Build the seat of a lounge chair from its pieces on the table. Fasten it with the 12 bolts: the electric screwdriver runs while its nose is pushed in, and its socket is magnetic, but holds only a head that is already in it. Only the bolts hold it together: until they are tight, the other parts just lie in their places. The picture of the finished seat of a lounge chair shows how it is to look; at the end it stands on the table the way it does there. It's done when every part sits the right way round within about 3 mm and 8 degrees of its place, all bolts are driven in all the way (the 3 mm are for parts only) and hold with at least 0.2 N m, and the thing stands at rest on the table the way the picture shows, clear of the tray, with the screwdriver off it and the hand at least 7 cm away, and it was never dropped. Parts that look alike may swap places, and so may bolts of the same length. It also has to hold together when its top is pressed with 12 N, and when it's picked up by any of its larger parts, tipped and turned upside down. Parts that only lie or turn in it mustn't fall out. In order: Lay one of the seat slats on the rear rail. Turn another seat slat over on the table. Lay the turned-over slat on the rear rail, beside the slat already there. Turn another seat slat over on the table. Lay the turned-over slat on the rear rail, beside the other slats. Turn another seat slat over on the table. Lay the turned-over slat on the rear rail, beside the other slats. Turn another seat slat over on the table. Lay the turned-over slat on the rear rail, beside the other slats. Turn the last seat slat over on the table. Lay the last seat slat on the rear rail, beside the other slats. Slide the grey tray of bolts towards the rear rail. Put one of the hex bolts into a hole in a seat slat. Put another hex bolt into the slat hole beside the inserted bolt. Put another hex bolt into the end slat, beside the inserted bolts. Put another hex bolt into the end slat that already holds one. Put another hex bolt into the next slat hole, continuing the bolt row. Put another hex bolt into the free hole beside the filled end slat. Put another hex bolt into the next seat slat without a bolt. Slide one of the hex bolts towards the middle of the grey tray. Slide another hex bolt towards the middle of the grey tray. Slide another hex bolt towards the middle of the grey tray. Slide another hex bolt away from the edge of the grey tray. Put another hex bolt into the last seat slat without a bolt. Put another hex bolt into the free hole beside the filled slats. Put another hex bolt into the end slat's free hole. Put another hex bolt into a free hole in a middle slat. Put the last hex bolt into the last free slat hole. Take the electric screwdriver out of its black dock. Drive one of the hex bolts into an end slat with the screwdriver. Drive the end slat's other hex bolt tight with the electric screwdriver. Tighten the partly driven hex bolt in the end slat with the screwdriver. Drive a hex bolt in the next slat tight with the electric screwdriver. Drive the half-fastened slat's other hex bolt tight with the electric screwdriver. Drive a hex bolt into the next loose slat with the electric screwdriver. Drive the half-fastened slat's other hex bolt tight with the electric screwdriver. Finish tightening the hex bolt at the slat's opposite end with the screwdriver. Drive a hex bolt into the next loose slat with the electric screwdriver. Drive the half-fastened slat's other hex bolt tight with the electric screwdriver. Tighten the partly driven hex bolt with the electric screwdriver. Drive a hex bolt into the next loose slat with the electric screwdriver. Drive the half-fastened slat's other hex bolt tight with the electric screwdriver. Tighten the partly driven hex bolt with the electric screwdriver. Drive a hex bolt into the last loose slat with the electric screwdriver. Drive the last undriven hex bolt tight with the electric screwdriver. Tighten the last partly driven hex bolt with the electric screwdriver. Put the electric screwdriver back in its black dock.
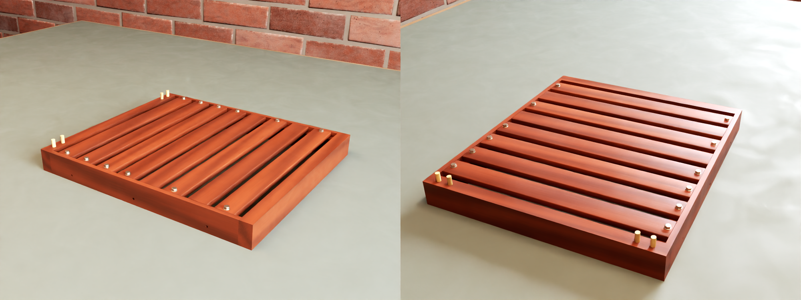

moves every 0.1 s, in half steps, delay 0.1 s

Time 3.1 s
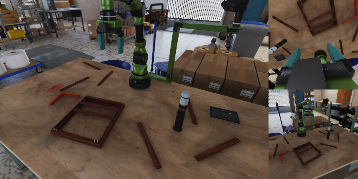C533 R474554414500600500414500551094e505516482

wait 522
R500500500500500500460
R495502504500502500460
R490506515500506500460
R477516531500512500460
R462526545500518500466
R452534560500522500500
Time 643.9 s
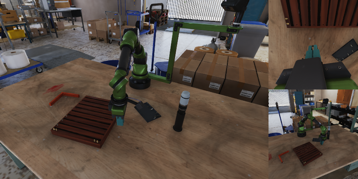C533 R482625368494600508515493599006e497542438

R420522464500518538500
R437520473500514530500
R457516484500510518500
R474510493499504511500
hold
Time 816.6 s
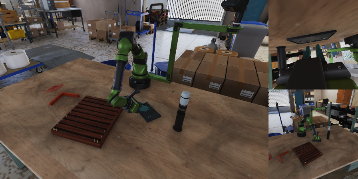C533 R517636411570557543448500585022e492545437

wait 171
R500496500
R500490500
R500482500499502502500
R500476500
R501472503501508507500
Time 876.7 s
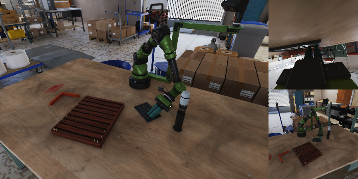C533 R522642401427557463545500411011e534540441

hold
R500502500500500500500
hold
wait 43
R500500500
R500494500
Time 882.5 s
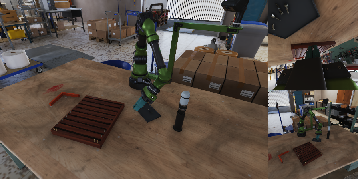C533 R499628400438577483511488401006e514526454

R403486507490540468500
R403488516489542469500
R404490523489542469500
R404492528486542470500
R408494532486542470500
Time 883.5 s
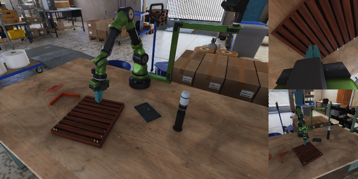C533 R447625415485599493429484432006e488522472

R423510559484542475500
R424510561484540475500
R429512562483538477500
R440514557483534482500
R455514546485528485500
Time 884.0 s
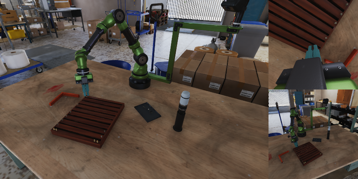C533 R426628432503597478406495466006e475525482

R471510532492520489500
R485506519497510494500
R494504508498504499500
R497500501
R500500500500500500500
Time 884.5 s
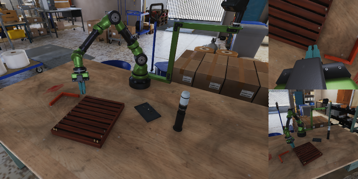C533 R421630438506596471402500479006e469527487

R500500500
hold
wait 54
R500506500
R499516497
R499524497
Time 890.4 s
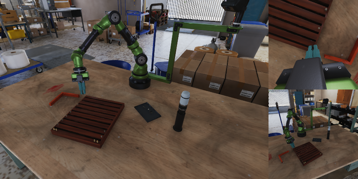C533 R420630438506596471402500479006e469528487

R500528500
R502522501
R500512500
R500506500
hold
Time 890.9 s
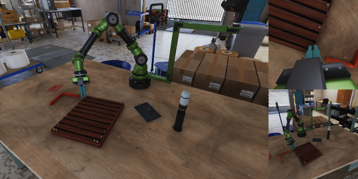C533 R420636438506595471402500479006e466530486

hold
hold
R500502500
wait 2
R500504500
hold
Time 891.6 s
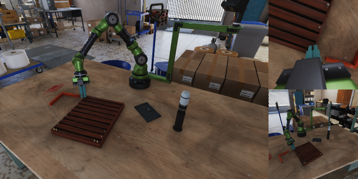C533 R420636438506595471402500479006e466530486

R499506502
hold
R499508502
hold
hold
hold
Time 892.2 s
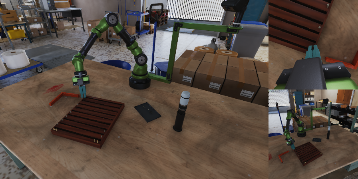C533 R420636438507595470402500479006e466530486

hold
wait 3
R500504500
R500502500
R500500500
R500498500
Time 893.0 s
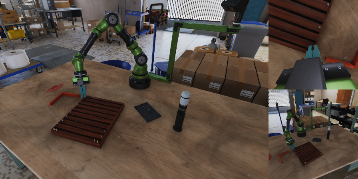C533 R420636438506595471402500479006e466530486

hold
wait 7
R499502502
R498504504
R499506502
hold
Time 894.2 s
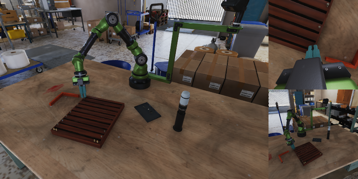C533 R420636438506596471402500479006e466530486

R500502500
hold
hold
hold
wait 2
R500500500500500500514
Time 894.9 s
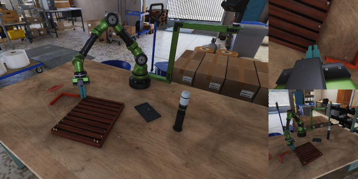C533 R420637438506596471402500479006e465530486

R500500500500500500505
hold
hold
hold
hold
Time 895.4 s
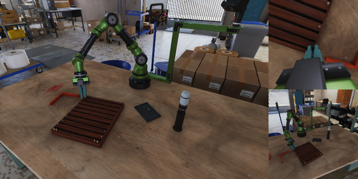C533 R420637438506596471402500479011e465530486

hold
hold
hold
hold
hold
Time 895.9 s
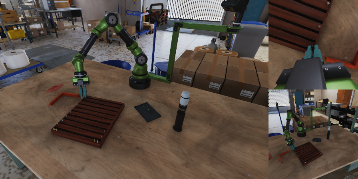C533 R420637438506596471402500479011e465530486

hold
hold
hold
hold
hold
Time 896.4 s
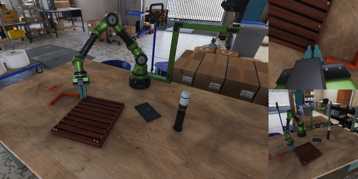C533 R420637438506596471402500479011e465530486

hold
hold
hold
hold
hold
